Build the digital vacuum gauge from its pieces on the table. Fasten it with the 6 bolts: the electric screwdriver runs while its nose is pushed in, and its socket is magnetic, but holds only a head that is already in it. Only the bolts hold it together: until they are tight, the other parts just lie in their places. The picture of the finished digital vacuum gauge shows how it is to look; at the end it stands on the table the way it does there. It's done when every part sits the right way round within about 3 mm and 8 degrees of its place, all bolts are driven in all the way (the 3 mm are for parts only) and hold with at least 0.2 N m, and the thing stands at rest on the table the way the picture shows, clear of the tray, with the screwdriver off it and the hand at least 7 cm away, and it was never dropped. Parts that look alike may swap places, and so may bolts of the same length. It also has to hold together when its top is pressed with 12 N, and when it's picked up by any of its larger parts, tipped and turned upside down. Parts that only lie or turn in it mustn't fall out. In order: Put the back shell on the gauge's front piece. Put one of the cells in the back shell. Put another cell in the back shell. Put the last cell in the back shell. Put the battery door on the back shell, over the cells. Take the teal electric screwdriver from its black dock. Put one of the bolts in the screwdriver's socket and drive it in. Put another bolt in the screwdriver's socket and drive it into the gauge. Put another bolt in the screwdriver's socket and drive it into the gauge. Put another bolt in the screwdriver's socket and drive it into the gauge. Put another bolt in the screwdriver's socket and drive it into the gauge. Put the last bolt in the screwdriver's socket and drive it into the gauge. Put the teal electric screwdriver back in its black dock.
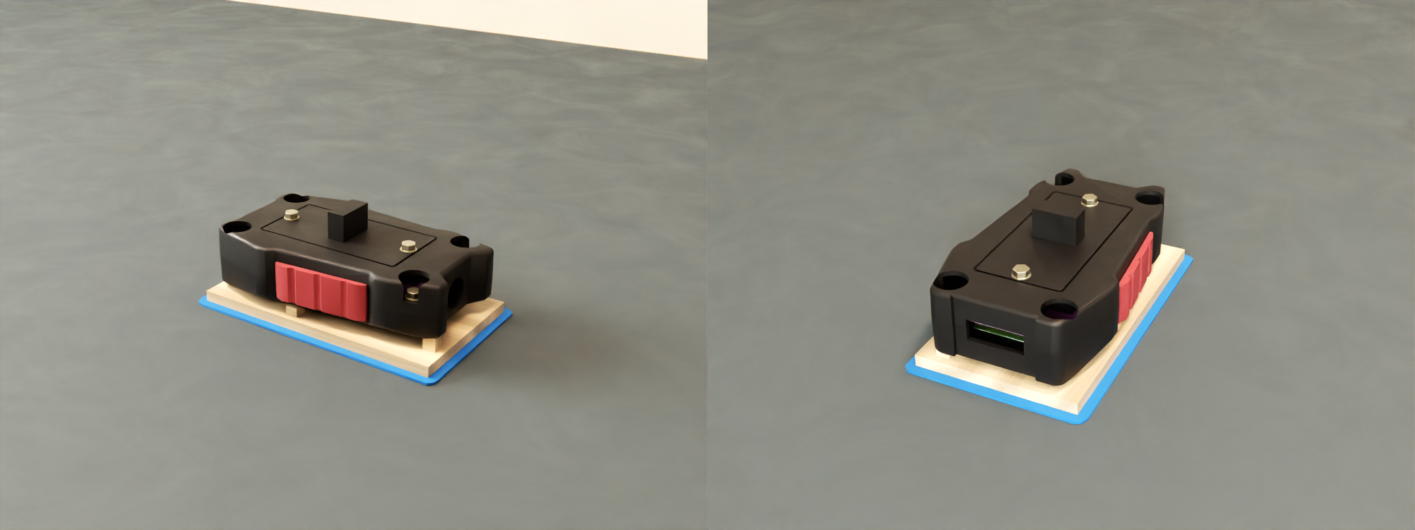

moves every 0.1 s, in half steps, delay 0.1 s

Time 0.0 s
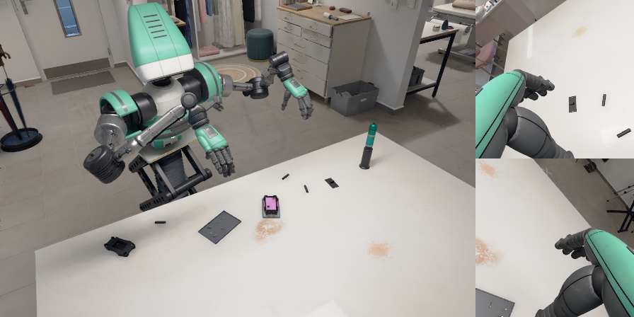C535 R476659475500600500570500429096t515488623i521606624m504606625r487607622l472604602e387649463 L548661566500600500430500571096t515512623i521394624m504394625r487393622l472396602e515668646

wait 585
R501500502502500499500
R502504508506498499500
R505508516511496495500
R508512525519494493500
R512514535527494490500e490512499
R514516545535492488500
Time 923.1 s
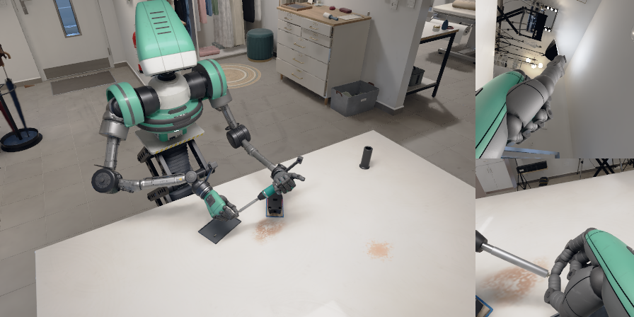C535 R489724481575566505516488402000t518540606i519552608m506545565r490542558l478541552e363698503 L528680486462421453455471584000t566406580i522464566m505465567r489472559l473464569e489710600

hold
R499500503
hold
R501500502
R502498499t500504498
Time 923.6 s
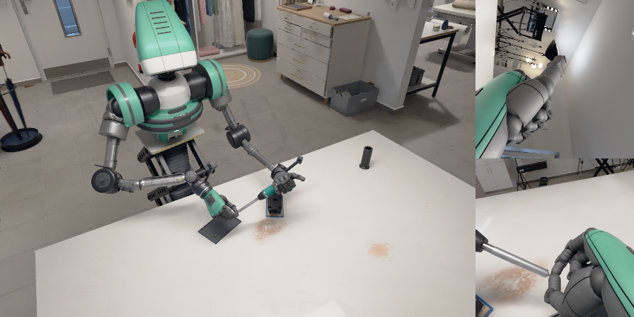C535 R489724481575566505516488402000t518540606i519552608m506545565r490542558l478541552e363698503 L528680486462421452455471585000t566406580i522464566m505465567r489472559l473464569e489710600

hold
hold
R497500499
R496502500
R492504498
R489506497
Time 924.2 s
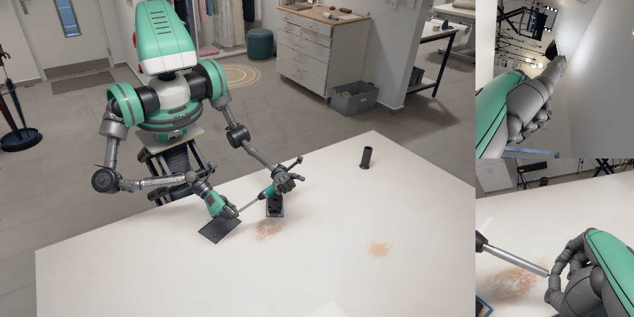C535 R489724481575566505516488402000t518540606i519552608m506545565r490542558l478541552e363698503 L528680486462421453455471584000t566406580i522464566m505465567r489472559l473464569e488710600

R489506497
R490506499
R493504500i500497498
hold
hold
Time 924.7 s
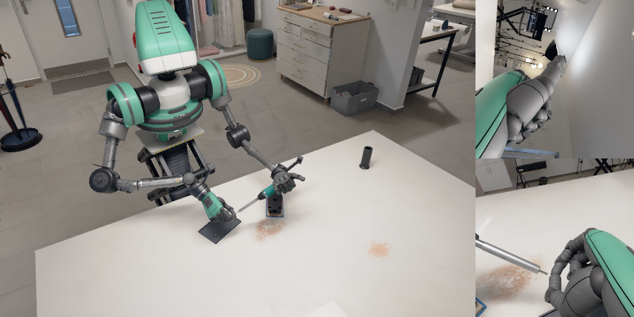C535 R486726481575566505516488402000t518541606i519551607m506545564r490542558l478541552e361698503 L528680486462421452455471584000t566406580i522464566m505465567r489472559l473464569e489710600

R500500500
hold
hold
hold
hold
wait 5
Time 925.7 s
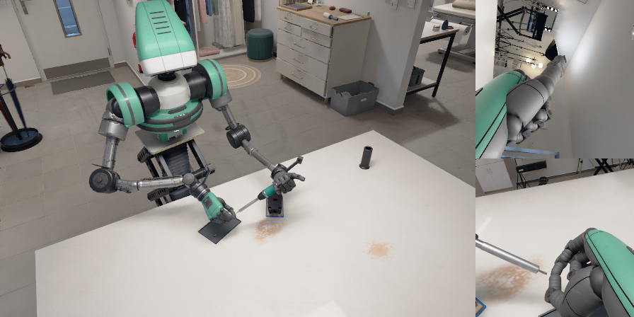C535 R486726480575566505516488402000t518541606i519551607m506545564r490542558l478541552e361698504 L528680486462421452455471584000t566406580i522464566m505465567r489472559l473464569e489710600

hold
hold
hold
hold
hold
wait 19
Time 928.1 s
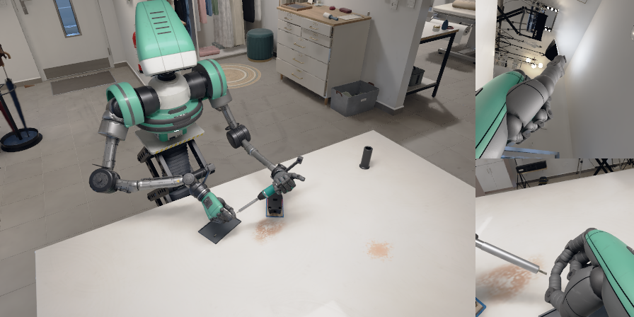C535 R486726480575566505516488402000t518541606i519551607m506545564r490542558l478541552e361698504 L528680486462421452455471584000t566406580i522464566m505465567r489472559l473464569e489710600

hold
hold
hold
hold
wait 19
Rt500502499i500498499m500500501l500500501 L498488504502498496500
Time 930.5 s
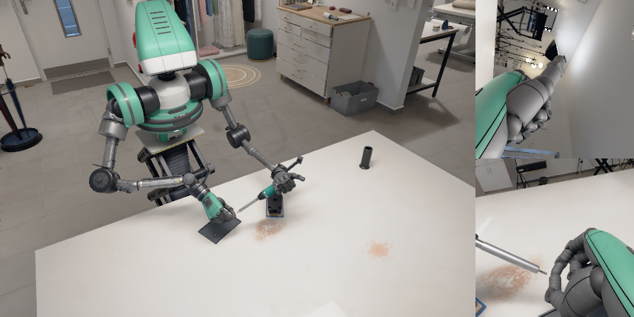C535 R486726480575566505516488402000t518541606i519551607m506545564r490542558l478541552e361698504 L528680486462421452455471585000t566406580i522464566m505465567r489472559l473464569e489710600

Rt500498500i500503500m500501503r500500502l500500503 L496476509506494487500
Rt500494501i499508501m500499507r500498507l500499503 L495462515510490475500
Rt500492501i499509501m500499504r500499504l501498506 L493452519516488465500
R498496501m500500502 L489446521520486460500
R497488499500498500500t500497500m500500502r500500502l501499503 L485444521522484459500
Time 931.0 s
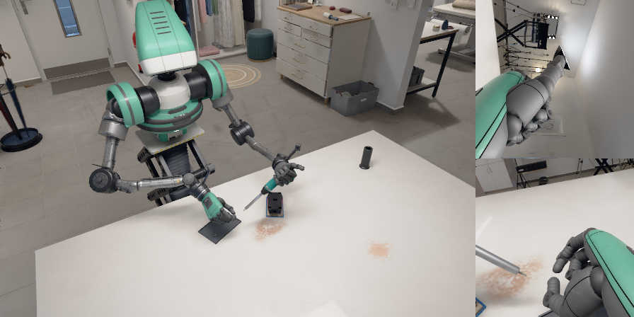C535 R486726480575566505516488402003t518534607i518560608m506544570r490541563l479539558e361698503 L526672489450437441441474577000t566406580i522464566m505465567r489472559l473464569e496709609

R493478497500494500500l500500502 L480452517520484457500
R493468497500492500500m500500502r500500502l500500501 L478464514519484455500
R493464497500492500500m500500502r500500502 L476478507520486457500
R494462499500492500500m500500502 L478486502519486458500
R494466499500492500500 L479496501517486459500
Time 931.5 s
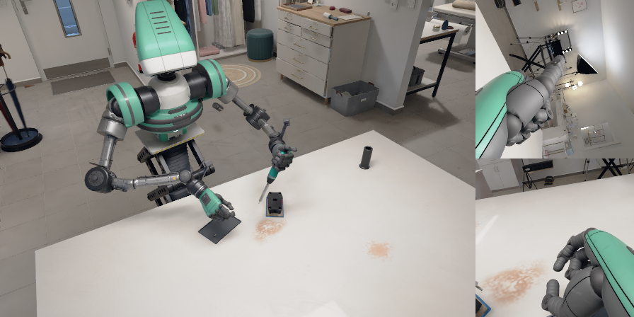C535 R485719480575566508521488403004t518533607i518561608m506544573r490541566l479539560e359695501 L521665491441467426426486565000t566406580i522464566m505465567r489472559l473464569e513697622

R495472496500492500500 L484508501518486461500e583358520
R497478495 L491520501519484462500r500497496
R498484497500496500500 L494530499518486468500
R496490498 L494532499513492476500
R497494499 L497532499
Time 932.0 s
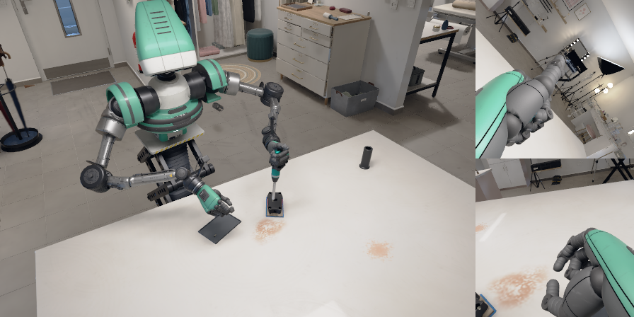C535 R484713479574566513527488404004t518533607i518561608m506544574r490541566l479539560e357690498 L518671490446498416416503554000t566406580i522464565m505465567r489472558l473464569e530668626

L497526499
L499514498502500499500
hold
L498498501
hold
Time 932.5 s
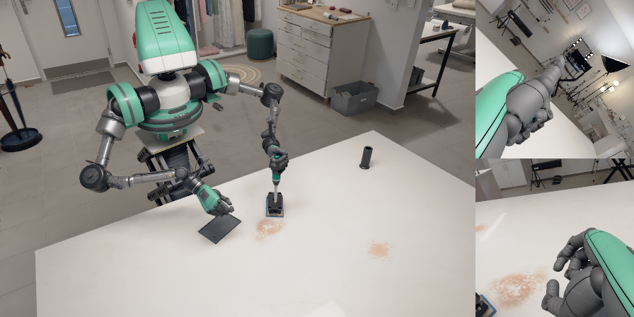C535 R484713479574566513527488404004t518533607i518561608m506544574r490541566l479539560e357690498 L517675490446499416416504554000t566406580i522464565m505465567r489472558l473464569e530669626

hold
hold
hold
hold
hold
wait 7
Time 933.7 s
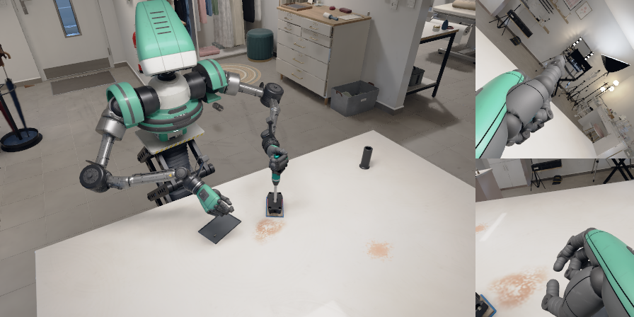C535 R484713479574566513527488404004t518533607i518561608m506544574r490541566l479539560e357690498 L517675490446499416416504554000t566406580i522464565m505465567r489472558l473464569e530669626

hold
hold
hold
hold
hold
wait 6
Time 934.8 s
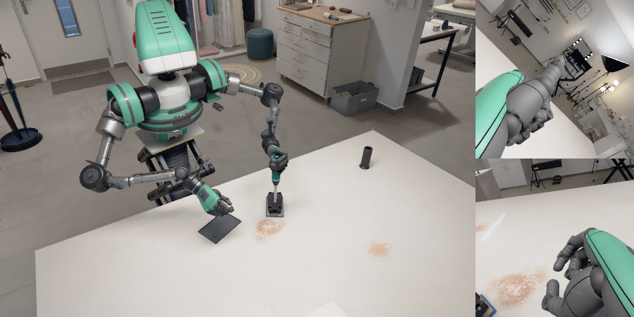C535 R484713479574566513526488404004t518533607i518561608m506544574r490541566l479539560e357690498 L517675490446499416416504554000t566406580i522464565m505465567r489472558l473464569e530669626

hold
hold
hold
hold
hold
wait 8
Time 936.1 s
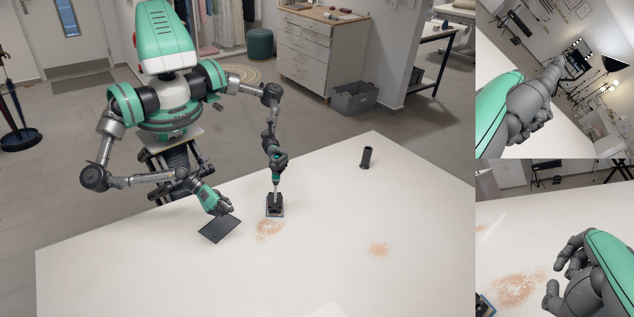C535 R484713479574566513526488404004t518533607i518561608m506544574r490541566l479539560e357690498 L517675490446499416416504554000t566406580i522464565m505465567r489472558l473464569e530669626

hold
hold
hold
hold
hold
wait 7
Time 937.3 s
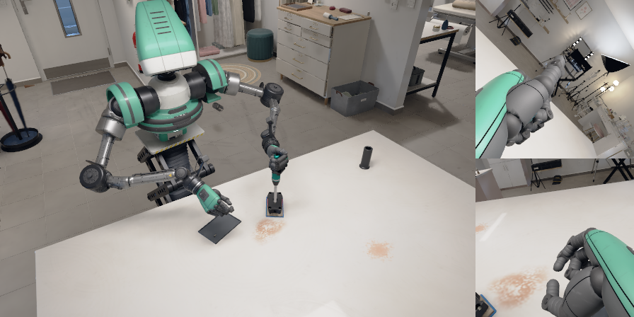C535 R484713479574566513526488404004t518533607i518561608m506544574r490541566l479539560e357690498 L517675490446499416416504554000t566406580i522464565m505465567r489472558l473464569e530669626

L501500502
hold
L499502503
L499504503
L498506501
L499506498
